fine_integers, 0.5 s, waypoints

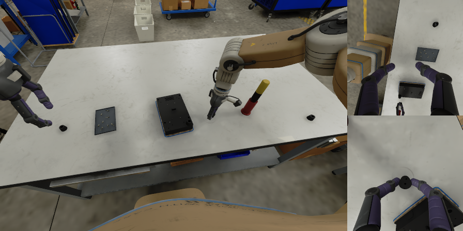R 461 -249 46, 0 0 -100, -72 69 0, 21, tips 0 -19 146, 0 19 146. L 369 290 279, 0 0 -100, 96 28 0, 46, tips 0 32 146, 0 -31 146. Base. Head -8 54. Camera 96 -10 580, 58 -9 -81, -15 -99 0
46063,-24945,4602,12330,-28871,-37,2062,0,-1864,14598,0,1858,14650,36910,29026,27908,18806,25149,-78,4596,0,3179,14624,0,-3076,14627,0,0,0,-1467,9400

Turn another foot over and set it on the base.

46209,-23956,8602,12328,-28875,-33,598,0,-1083,14336,0,667,14203,38304,24776,27908,20329,20349,-3439,4781,0,3279,14624,0,-3086,14620,24,29,-13,-1467,9399
